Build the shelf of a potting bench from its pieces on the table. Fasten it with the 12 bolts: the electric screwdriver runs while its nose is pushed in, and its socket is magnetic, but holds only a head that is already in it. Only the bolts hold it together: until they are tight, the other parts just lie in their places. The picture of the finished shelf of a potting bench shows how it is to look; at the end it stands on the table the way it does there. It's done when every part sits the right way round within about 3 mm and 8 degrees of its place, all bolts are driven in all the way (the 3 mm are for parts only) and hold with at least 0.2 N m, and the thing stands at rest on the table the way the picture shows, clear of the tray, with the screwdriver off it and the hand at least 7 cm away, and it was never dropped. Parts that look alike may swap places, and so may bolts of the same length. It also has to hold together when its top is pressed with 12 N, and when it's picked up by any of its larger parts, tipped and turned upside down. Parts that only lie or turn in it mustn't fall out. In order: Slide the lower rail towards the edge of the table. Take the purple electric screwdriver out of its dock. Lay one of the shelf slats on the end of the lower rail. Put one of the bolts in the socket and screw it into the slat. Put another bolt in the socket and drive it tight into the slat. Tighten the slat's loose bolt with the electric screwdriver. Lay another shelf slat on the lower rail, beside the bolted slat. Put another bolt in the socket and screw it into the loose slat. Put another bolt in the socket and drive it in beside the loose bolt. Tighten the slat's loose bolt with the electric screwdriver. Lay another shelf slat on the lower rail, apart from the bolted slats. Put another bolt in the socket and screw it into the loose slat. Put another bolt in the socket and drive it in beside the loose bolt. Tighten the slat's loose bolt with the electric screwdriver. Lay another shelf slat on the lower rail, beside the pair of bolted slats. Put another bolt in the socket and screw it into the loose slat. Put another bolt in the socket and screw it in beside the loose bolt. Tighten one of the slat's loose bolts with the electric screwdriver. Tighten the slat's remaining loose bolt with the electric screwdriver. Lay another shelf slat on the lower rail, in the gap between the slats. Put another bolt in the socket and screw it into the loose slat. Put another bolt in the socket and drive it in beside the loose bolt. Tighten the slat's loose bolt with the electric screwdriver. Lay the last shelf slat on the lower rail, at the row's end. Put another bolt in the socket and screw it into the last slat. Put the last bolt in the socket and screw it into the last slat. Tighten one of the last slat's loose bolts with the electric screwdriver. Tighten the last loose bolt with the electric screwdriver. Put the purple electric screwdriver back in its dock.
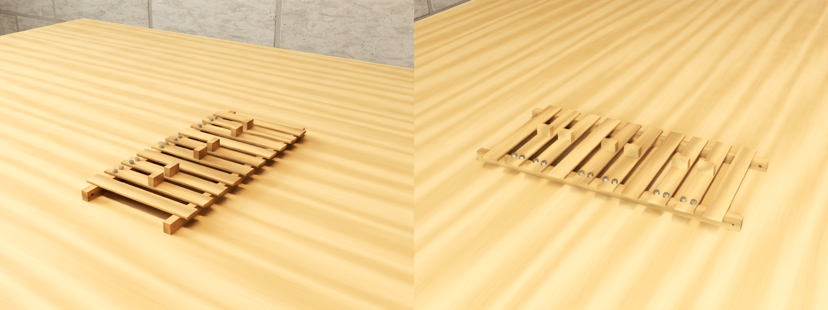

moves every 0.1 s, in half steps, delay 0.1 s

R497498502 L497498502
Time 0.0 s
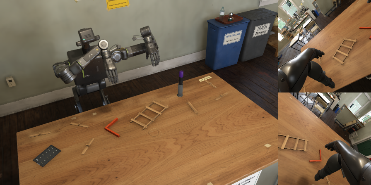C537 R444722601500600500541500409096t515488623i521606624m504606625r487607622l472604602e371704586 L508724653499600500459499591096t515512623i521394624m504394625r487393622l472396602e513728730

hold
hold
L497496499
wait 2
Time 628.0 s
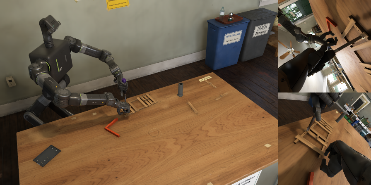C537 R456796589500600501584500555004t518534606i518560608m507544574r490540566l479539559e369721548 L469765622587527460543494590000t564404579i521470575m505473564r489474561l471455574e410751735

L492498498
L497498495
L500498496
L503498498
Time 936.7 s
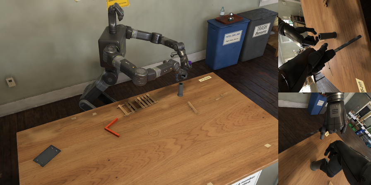C537 R568774660499600501575500566003t518534606i518560607m506543575r490540566l479539559e488718593 L594769686570571489536479591000t564403579i521471572m505473562r489475557l471455574e525732774

B518513505
B509507503
hold
hold
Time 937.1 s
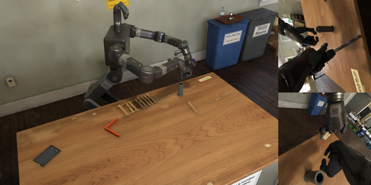C537 R576774666499600501575500567003t518534606i518560607m506543575r490540566l479539559e499718598 L601769693570571490535479592000t564403579i521471572m505473562r489475557l471455574e533732781

hold
hold
hold
hold
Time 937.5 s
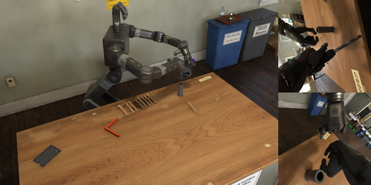C537 R575774665499600501575500567003t518534606i518560607m506543575r490540566l479539559e499718599 L600769692570571490534479591000t564403579i521471572m505473562r489475557l471455574e532732781

hold
hold
hold
hold
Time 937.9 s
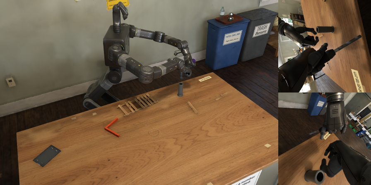C537 R575774665499600501575500567003t518534606i518560607m506543575r490540566l479539559e499718599 L600769692570571490535479591000t564403579i521471572m505473562r489475557l471455574e533732781

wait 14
Ri500501500
R498496497500504500500
R499494491500510500500t500499500
R500490479500520500500t500498500i500502500
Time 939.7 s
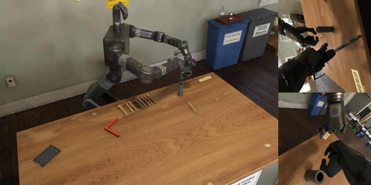C537 R575774665499600501575500566004t518533607i518561607m506543575r490540566l479539559e499718599 L600769692570571490535479591000t564403579i521471572m505473562r489475557l471455574e533732781

R502488471500530500500
R502488464499536498500t500497500i499502500
R504488463499538498500t500498500
R504490463500538500500t500498500i499502500
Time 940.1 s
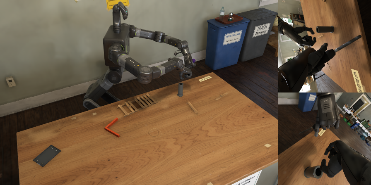C537 R576772660499600501586500552007t518532606i518563608m506543575r490540566l479539559e496717596 L600769692570571490535479591000t564403579i521471572m505473562r489475557l471455574e533732781

R504490463500540500500
R506494462498540501500
R506496462498540501500
R506500462500538500500e498496497
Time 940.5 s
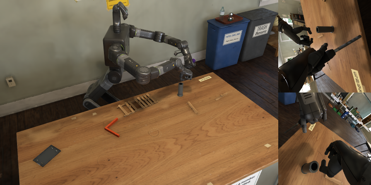C537 R577771652500600501596500527009t518530606i518565608m506543575r490540566l479539559e494716594 L600769692570571490534479591000t564403579i521471572m505473562r489475557l471455574e533732781

R505504458499540498500
R505504458499540498500
R504504459498540501500
R502504460498538501500
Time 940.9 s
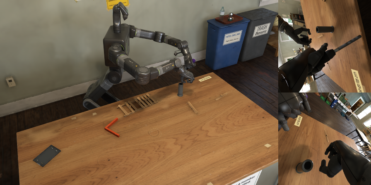C537 R579772643500600501600500500009t518530606i518565608m506543575r490540566l479539559e493716593 L600769692570571490535479591000t564403579i521471572m505473562r489475557l471455574e533732781

R502508460498538501500
R502512460500540500500
R505514460500540500500
R503516461499540498500
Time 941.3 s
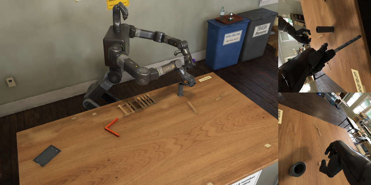C537 R579774635500600501597501474009t518530606i518565608m506543575r490540566l479539559e493717593 L600769692570571490535479591000t564403579i521471572m505473562r489475557l471455574e533732781

R504518463497538499500e510504510
R504524463498538501500
R504526463500538500500
R503530461500540500500
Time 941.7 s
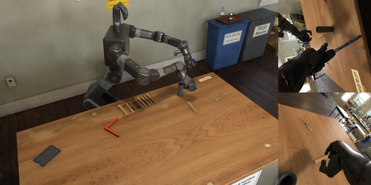C537 R581778627500600501586500449009t518530606i518565608m506543575r490540566l479539559e494718595 L600769692570571490534479591000t564403579i521471572m505473562r489475557l471455574e533732781

R505530460499540498500
R506532462498540501500
R504534459498540501500
R504536459500540500500
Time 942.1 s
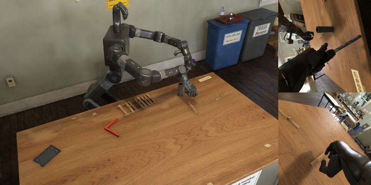C537 R582785619500600501569501428009t518530606i518565608m506543575r490540566l479539559e497722598 L600769692570571490535479591000t564403579i521471572m505473562r489475557l471455574e533732781

R504538459499538498500
R503540461497538499500e521516527
R504538463497536499500
R505532472500530500500
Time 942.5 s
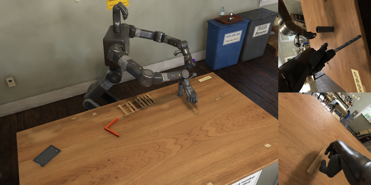C537 R583793611500600501548500412009t518530606i518565608m506543575r490540566l479539559e500726602 L600769692570571490535479591000t564403579i521471572m505473562r489475557l471455574e533732781

R501524481500522500500
R498510489500514500500
R498502497
hold
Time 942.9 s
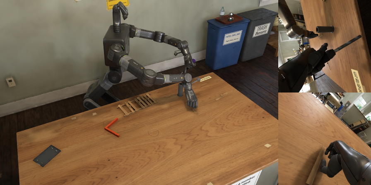C537 R584798606500600501533501405009t518530606i518565608m506543575r490540566l479539559e503729606 L600769692570571490535479591000t564403579i521471572m505473562r489475557l471455574e532732781

hold
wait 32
R499496503t500499500i500501500
R508500509
R521504520t500498500i500501500
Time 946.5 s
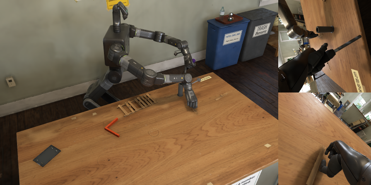C537 R584798606500600501532501405010t518530606i517565608m506543575r490540566l479539559e503729606 L600769692570571490535479591000t564403579i521471572m505473562r489475557l471455574e532732781

R529514527i500501500
R530522529
R518528519
R504530507
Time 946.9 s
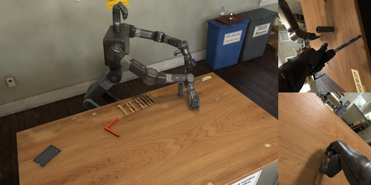C537 R589801610500600501532501405012t518528606i518566608m506543575r490540566l479539559e507731613 L600769692570571490534479591000t564403579i521471572m505473562r489475557l471455574e532732781

R494522497499502498500
R488512495
R485498497
R482490497
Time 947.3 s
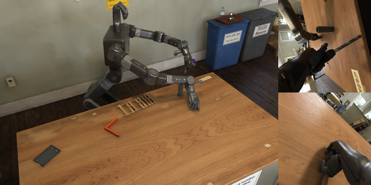C537 R589806611500600500531500405012t518528606i518566608m506543575r490540566l479539559e508733615 L600769692570571490535479591000t564403579i521471572m505473562r489475557l471455574e532732781

R482484497
R484484496
R481488495
R478492494
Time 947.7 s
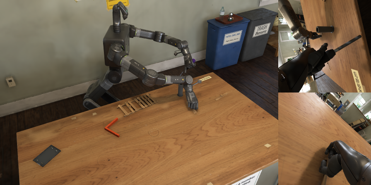C537 R586805610500600500531500405012t518528606i518566608m506543575r490540566l479539559e505733611 L600769692570571490534479591000t564403579i521471572m505473562r489475557l471455574e532732781

R476496495
R477500497
R476500495e488494484
R478500494
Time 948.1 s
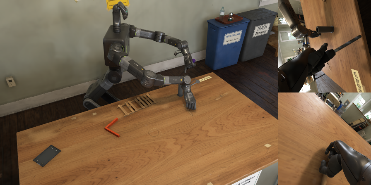C537 R582804608500600500531500405012t518528606i518566608m506543575r490540566l479539559e502732607 L600769692570571490535479591000t564403579i521471572m505473562r489475557l471455574e532732781

R478490494
R476484495
R477472488i500499500
R474464478t500502500i500498500
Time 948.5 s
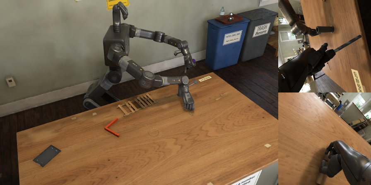C537 R578803607500600500531500405012t518528606i518566608m506543575r490540566l479539559e499731603 L600769692570571490535479591000t564403579i521471572m505473562r489475557l471455574e532732781

R474468471t500502499i500498499m500500499
R476480470t500505498i501496498m500500497r500500498l500500498
R486490480t500507497i501494497r500500497
R493494492t500506498i501495498m500500497l501500497
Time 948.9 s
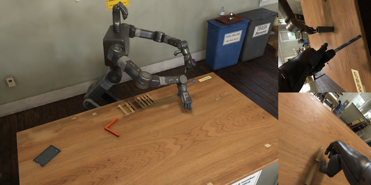C537 R573798602500600500531500405009t518530606i518564607m507543573r490540566l479539559e494728597 L600769692570571490535479591000t564403579i521471572m505473562r489475557l471455574e532732781

Rt500497502i499502502m500500502r500500502l500500502
Rr500500502l500500502
Ri499504502
Rr500500501
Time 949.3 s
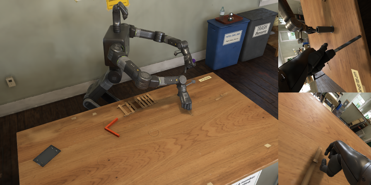C537 R573798601500600500531500405007t518531606i518563607m507543573r490540565l479539559e493728597 L600769692570571490535479591000t564403579i521471572m505473562r489475557l471455574e532732781

hold
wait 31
R500500504
R504506511500498500500
R508514521
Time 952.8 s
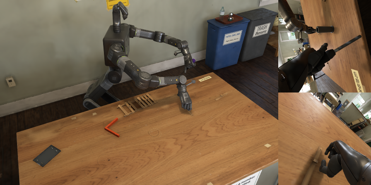C537 R573798601500600500531500405009t518529607i518564608m507543574r490540566l479539559e494728597 L600769692570571490535479591000t564403579i521471572m505473562r489475557l471455574e532732781

R511520526500496500500
R511522526
R506518518
R502516511
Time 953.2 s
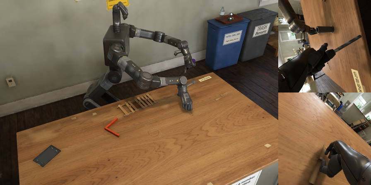C537 R575803605500600501533501406009t518529607i518564608m507543574r490540566l479539559e496730600 L600769692570571490534479591000t564403579i521471572m505473562r489475557l471455574e532732781

R498514504
R497514502
hold
hold
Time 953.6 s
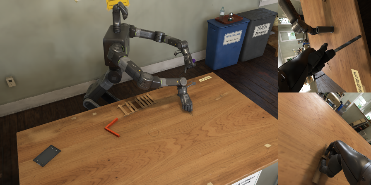C537 R575806606500600501533501406009t518529607i518564608m507543574r490540566l479539559e497732601 L600769692570571490535479591000t564403579i521471572m505473562r489475557l471455574e532732781

hold
Rt500505500i501496500
Ri501495500
hold
Rt500502500i500495500
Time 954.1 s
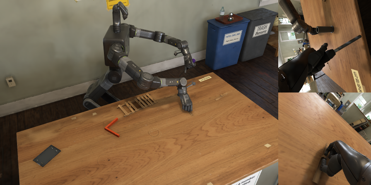C537 R575806606500600501533501406004t518533607i518561608m507543574r490540566l479539559e497732601 L600769692570571490535479591000t564403579i521471572m505473562r489475557l471455574e532732781

Ri500496500
Rt500501500
Rt500502500
hold
Rt500501499i500498499m500500499r500500499
Rt500501498i501497498m500500497r500500497l500500498
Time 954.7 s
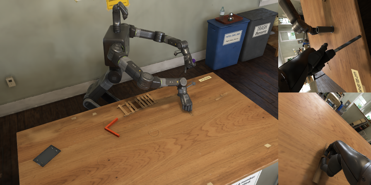C537 R575806606500600501533501406000t518536607i518557608m507543574r490540566l479539559e497732601 L600769692570571490535479591000t564403579i521471572m505473562r489475557l471455574e532732781

Rt500502498i501496498
Rm500500497r500500497l501500497
Rm500500497r500500497
Rm500500497r500500497l500500498
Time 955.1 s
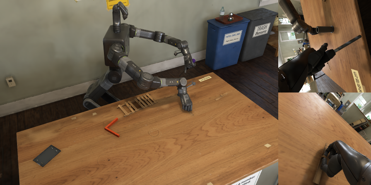C537 R575806606500600501533500406000t518536606i519555607m507543571r490540563l479539557e497732601 L600769692570571490535479591000t564403579i521471572m505473562r489475557l471455574e532732781

R497494502i500498499m500500497l500501498
R497486502r500501498e502490496
R497474502i500497499m500501498
R498458501l500501499
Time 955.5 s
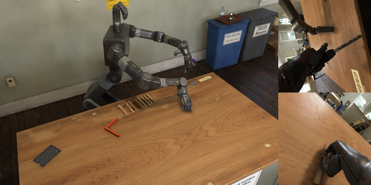C537 R575805606500600501533501406000t518536606i519555607m507544567r490540560l479540555e497732601 L600769692570571490535479591000t564403579i521471572m505473562r489475557l471455574e532732781

R500448500r499501499
R500450500
R499462503
hold
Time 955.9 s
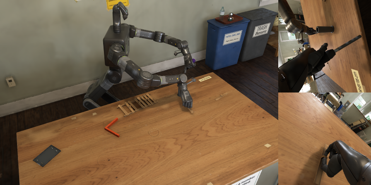C537 R575797606500600501533500406000t518536606i519555607m507544566r490542559l479541554e496728599 L600769692570571490535479591000t564403579i521471572m505473562r489475557l471455574e533732781

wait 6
R498496501
hold
hold
hold
hold
